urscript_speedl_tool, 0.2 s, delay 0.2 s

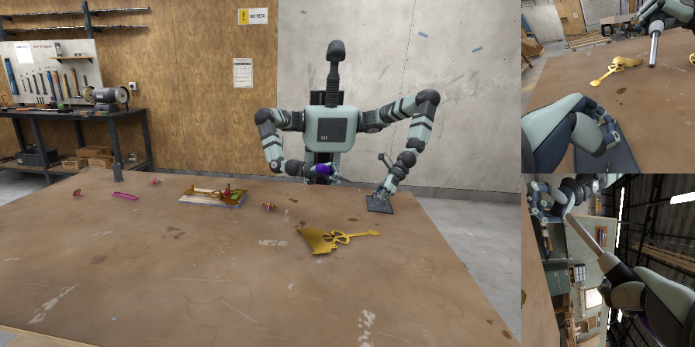R 280 373 921, 43 44 -78, 70 -72 -2, 0, tips 30 55 85, 16 30 59, 5 30 59, -7 26 55. L 451 477 1033, -58 78 22, 23 -10 97, 0, tips 15 -33 90, 16 -43 92, 6 -38 53, -8 -36 47. Base. Camera 526, 0 34 94, 100 0 0

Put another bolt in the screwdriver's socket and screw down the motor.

speedl(in_tool([0.045, 0.024, 0.030, 0.00, 0.00, 0.00]), a=5) # right
rq_move(255) # right
set_thumb([0.000, 0.000, 0.000]) # right
set_index([0.000, 0.000, 0.000]) # right
set_middle([0.000, 0.000, 0.000]) # right
set_ring([0.000, 0.000, 0.000]) # right
speedl(in_tool([0.010, 0.009, -0.004, 0.14, 0.18, -0.41]), a=5) # left
rq_move(254) # left
set_thumb([0.000, 0.000, 0.000]) # left
set_index([0.000, 0.000, 0.000]) # left
set_middle([0.000, 0.000, 0.000]) # left
set_ring([0.000, 0.000, 0.000]) # left
set_base([0.000, 0.000, 0.00])
